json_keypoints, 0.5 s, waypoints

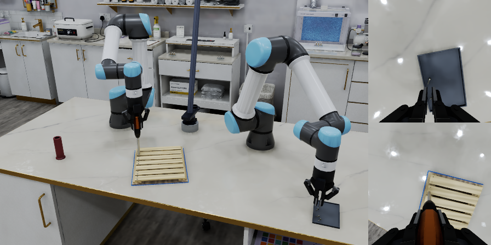R 406 -127 186, 2 2 -100, -62 78 0, 30. L 563 722 57, 0 0 -100, 20 98 0, 8. Camera 1807 642 905, -85 -32 -41, -34 94 -2
{"right": {"points": [403.8, -129.1, 305.5, 421.2, -146.7, 185.4, 390.2, -107.4, 185.6]}, "left": {"points": [562.9, 722.8, 176.8, 565.9, 736.1, 56.8, 560.4, 708.7, 56.8]}}

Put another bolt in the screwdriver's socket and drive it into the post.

{"right": {"points": [403.8, -130.1, 300.3, 418.4, -144.2, 180.2, 392.7, -111.8, 180.4]}, "left": {"points": [562.9, 722.8, 176.8, 566.0, 736.6, 56.8, 560.2, 708.2, 56.9]}}
